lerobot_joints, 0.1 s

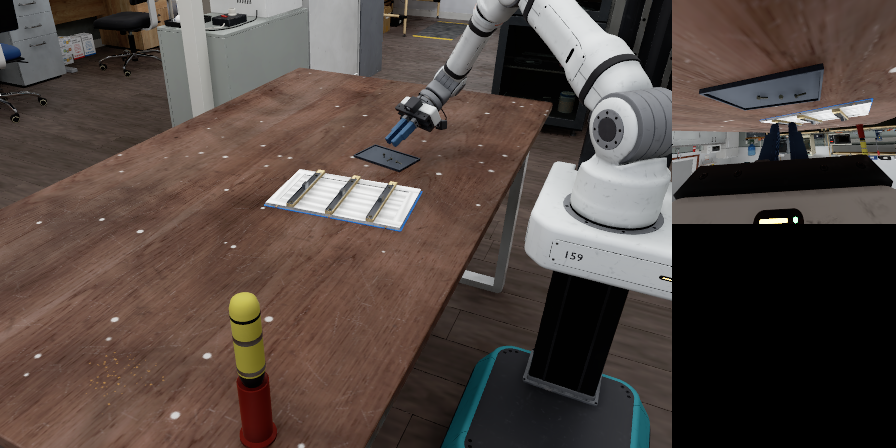R joints 134 58 84 56 75 35, -196 -526 59, 76 -37 -54, 43 90 -2, 13. Torso joints 463. Base. Camera 1069 -33 603, -76 -40 -51, -46 89 0
{"j1.pos": 133.8, "j2.pos": 58.3, "j3.pos": 84.5, "j4.pos": 56.4, "j5.pos": 74.7, "j6.pos": 35.5, "grip.pos": 11, "t1.pos": 462.6, "forward.pos": 0.0, "left.pos": 0.0, "turn_left.pos": 0.0}

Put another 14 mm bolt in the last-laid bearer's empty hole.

{"j1.pos": 134.1, "j2.pos": 61.1, "j3.pos": 82.9, "j4.pos": 56.8, "j5.pos": 74.3, "j6.pos": 35.3, "grip.pos": 11, "t1.pos": 462.7, "forward.pos": 0.0, "left.pos": 0.0, "turn_left.pos": 0.0}
